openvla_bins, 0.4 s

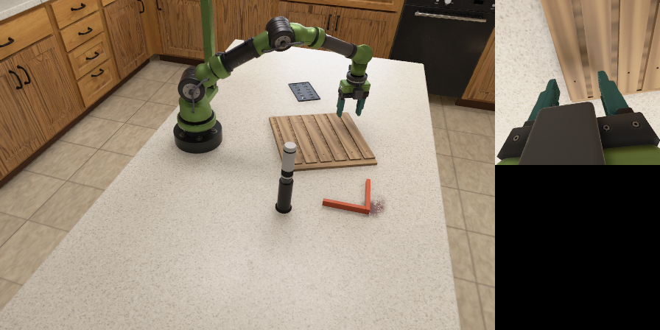R 372 -194 1312, -1 76 65, -99 8 -10, 62. Camera 772, 1 -75 -66

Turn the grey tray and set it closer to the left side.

96 78 166 129 123 125 180
